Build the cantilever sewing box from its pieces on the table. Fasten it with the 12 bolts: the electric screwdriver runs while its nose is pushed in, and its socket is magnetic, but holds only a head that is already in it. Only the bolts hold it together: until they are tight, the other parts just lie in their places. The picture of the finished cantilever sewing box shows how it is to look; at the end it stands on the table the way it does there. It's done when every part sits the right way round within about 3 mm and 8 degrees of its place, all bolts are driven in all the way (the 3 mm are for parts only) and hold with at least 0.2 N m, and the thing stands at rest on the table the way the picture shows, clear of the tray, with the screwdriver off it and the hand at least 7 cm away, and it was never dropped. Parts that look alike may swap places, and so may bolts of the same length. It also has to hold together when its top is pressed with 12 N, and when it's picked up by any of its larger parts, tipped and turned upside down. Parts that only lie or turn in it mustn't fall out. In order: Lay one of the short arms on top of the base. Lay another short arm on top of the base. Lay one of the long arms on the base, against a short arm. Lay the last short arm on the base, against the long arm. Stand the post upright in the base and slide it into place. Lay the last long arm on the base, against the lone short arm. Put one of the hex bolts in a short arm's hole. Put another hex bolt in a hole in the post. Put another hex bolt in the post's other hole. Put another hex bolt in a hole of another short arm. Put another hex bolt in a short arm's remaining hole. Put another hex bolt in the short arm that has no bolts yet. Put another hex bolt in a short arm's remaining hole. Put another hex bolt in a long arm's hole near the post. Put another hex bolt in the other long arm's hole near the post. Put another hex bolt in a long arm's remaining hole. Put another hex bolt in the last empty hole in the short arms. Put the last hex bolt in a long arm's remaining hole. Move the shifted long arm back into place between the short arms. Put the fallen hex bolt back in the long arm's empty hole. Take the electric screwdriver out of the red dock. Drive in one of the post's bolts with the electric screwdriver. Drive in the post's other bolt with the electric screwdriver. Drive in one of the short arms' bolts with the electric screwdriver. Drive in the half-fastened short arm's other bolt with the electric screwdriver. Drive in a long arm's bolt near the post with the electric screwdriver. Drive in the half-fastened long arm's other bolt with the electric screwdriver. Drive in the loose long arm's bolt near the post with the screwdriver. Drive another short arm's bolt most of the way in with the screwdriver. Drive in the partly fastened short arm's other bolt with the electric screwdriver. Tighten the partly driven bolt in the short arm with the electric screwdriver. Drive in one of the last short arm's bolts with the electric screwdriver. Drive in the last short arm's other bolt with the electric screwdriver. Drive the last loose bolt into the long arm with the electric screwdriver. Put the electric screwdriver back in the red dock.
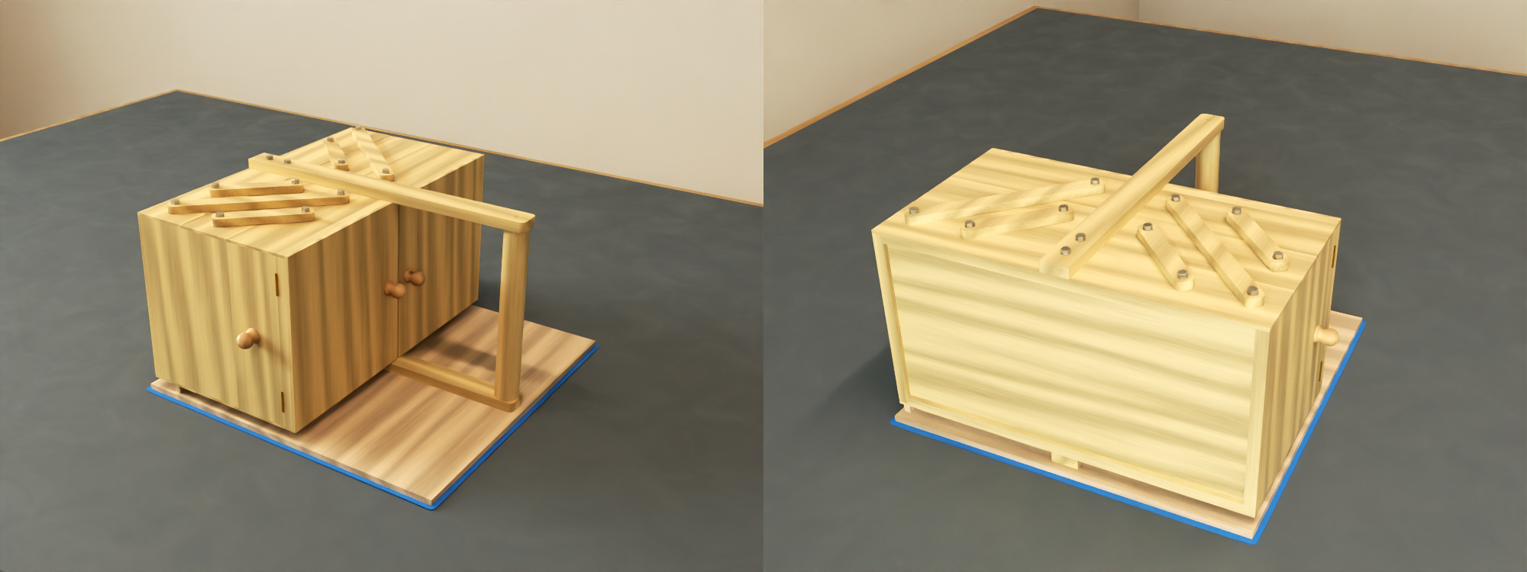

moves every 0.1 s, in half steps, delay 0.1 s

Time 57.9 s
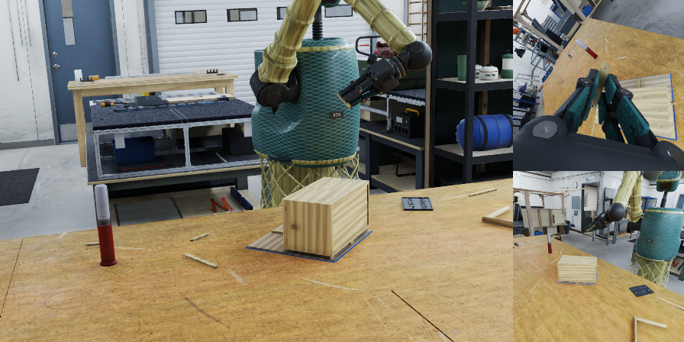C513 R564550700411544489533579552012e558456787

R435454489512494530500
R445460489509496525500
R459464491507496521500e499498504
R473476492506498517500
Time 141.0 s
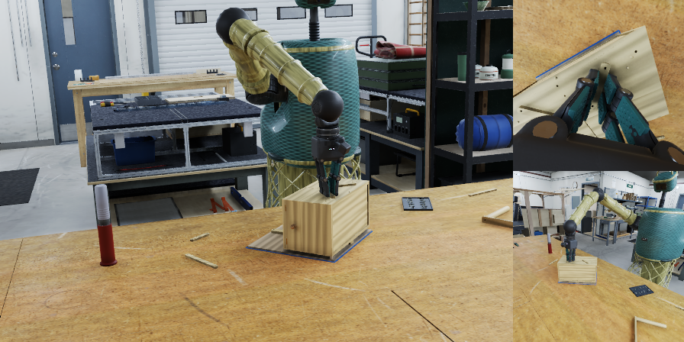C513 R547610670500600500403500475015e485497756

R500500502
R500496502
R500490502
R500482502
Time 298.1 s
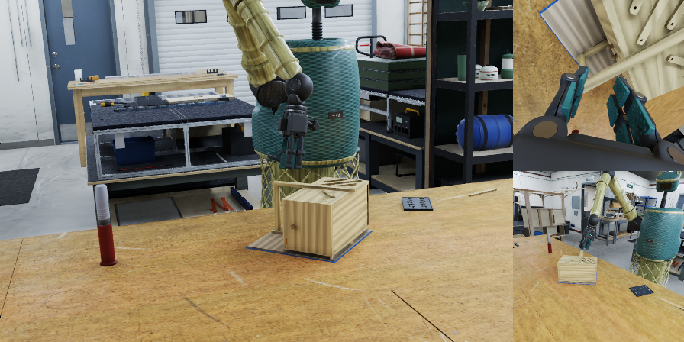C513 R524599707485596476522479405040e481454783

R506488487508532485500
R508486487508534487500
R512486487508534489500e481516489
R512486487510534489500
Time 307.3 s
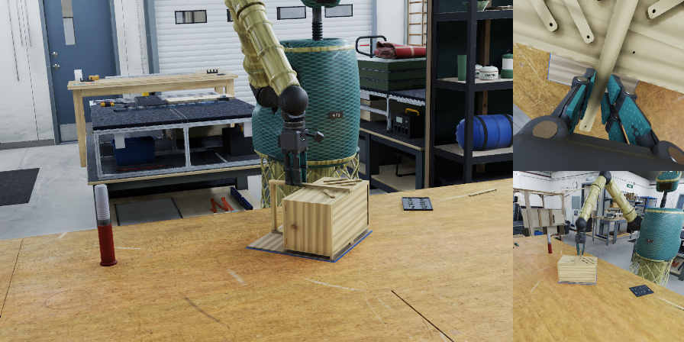C513 R526609698500600500449500414020e487463770

hold
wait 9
R500502500
hold
R502502500498500502500
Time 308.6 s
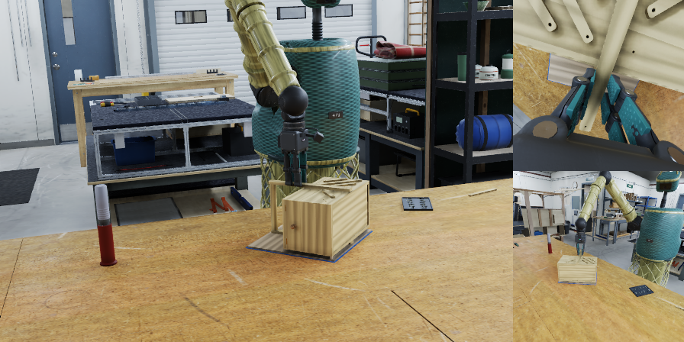C513 R526609698500600500448500415020e487463770

hold
R502502502496500501500
hold
R500500502498498502500
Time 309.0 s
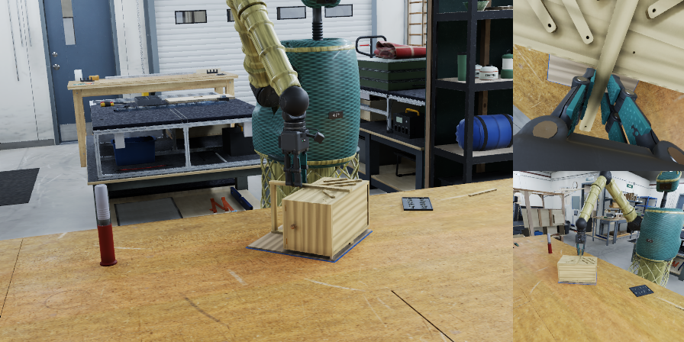C513 R527610699499600499448499415020e489463770

R500500502500498500500
R498502500502498500500
R496502499504500499500
R498500498506500499500
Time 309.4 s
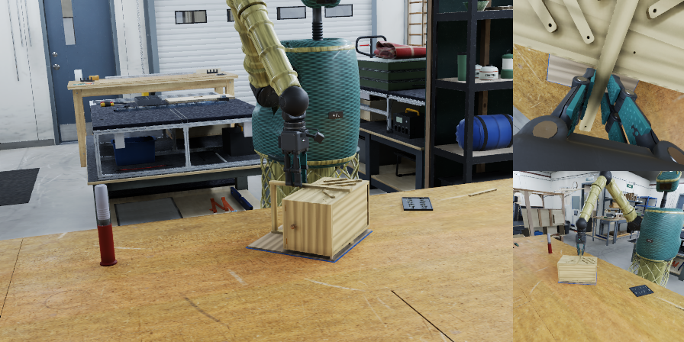C513 R526610699500600499448499414020e488463770

R498500498506500499500
R500502500
R502502502
R504502503
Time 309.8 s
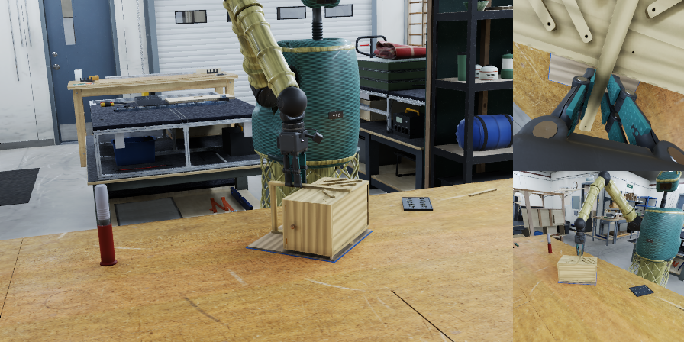C513 R526610698501600502449502414020e485464769

R503500504500502502500
R501500504498500502500
R499502504498500502500
hold
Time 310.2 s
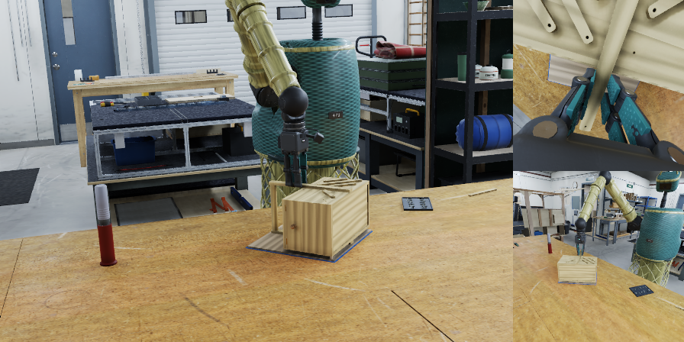C513 R526610698500600500448500415020e488463770

R500502500
hold
R500500500
hold
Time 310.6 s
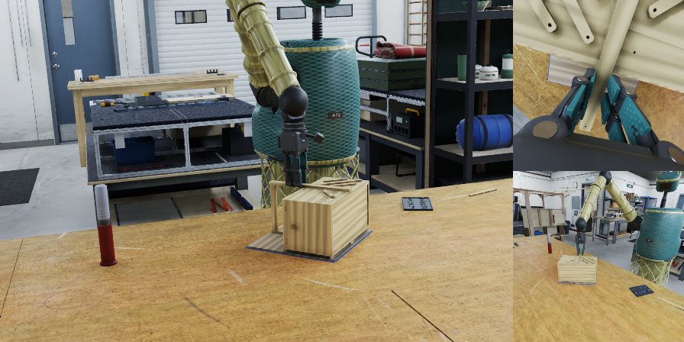C513 R526610699500600500448500415020e488463770

hold
hold
hold
Re757458522
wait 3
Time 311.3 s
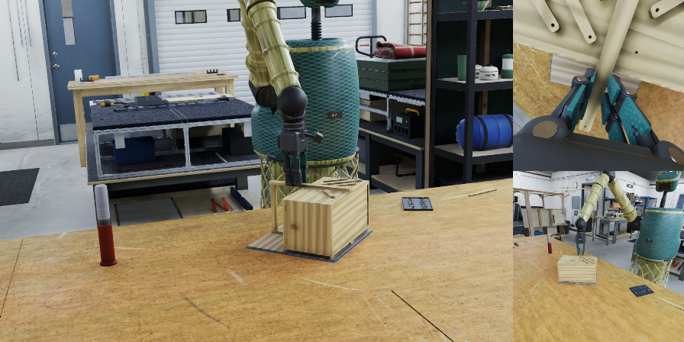C513 R527610699502600501448502414020e505458772

hold
hold
hold
hold
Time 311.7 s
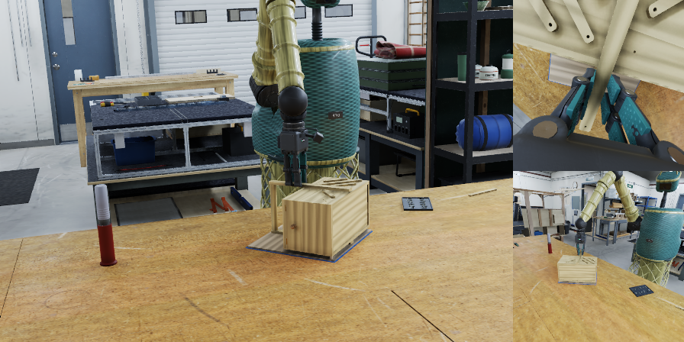C513 R526609699501600500448501415020e519457773

R500502500
hold
R498500500
hold
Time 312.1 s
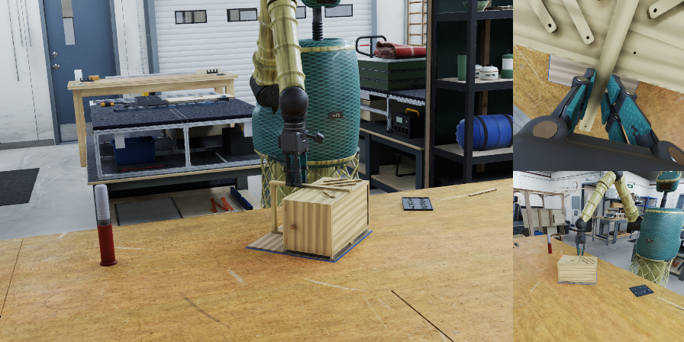C513 R526610698500600500448501415020e520458773

hold
hold
hold
R498502500
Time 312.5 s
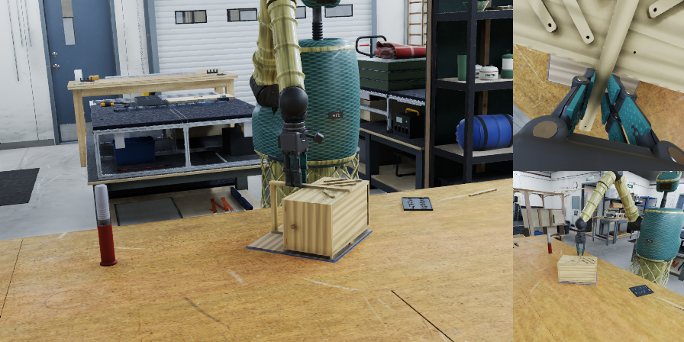C513 R526610699500600500448500415020e520458773

R500502500497500504500
R502502500496500503500
R502502500493500505500
R502500502
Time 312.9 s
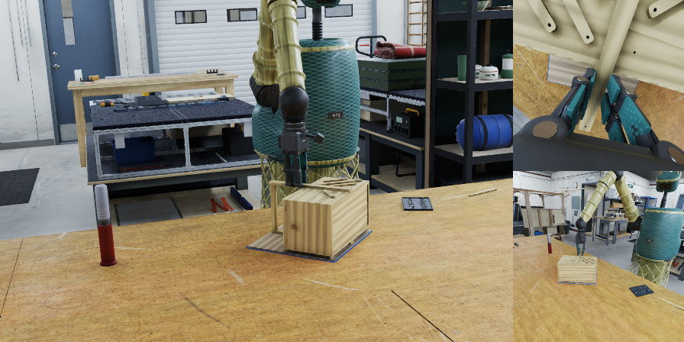C513 R527610699499600499448499415020e521457773

R502500502498498502500
R500502502502498500500
R498502500504498497500
R496502499506500497500
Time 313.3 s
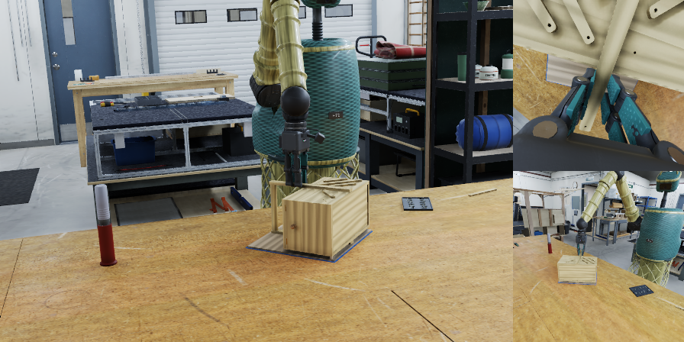C513 R527610699498600498448497415020e522457774

R496502497509500495500
R498502498509500495500
hold
R502502502
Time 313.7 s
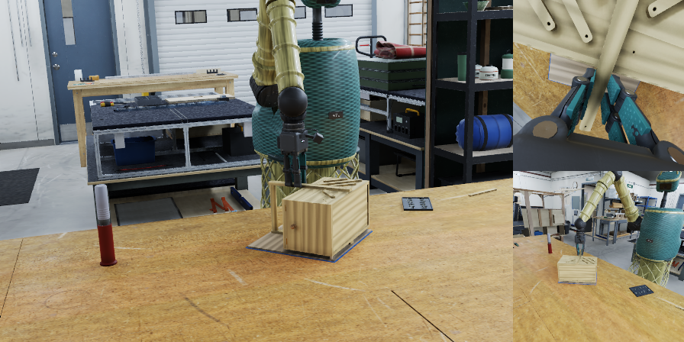C513 R526610698501600502449502414020e519458772

R503500504500502500500
R505500505498502502500
R503502504496500501500
R501500504496500501500
